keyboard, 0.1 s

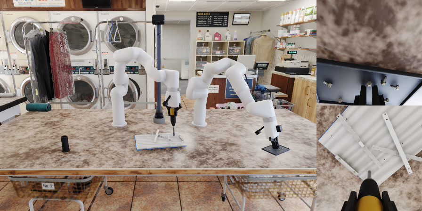R 97 436 1377, 0 100 0, -82 0 57, 35. L 730 595 1218, 23 94 -25, 74 -1 67, 8. Camera 627, 0 27 96, 100 0 0

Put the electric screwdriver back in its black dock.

R> x35
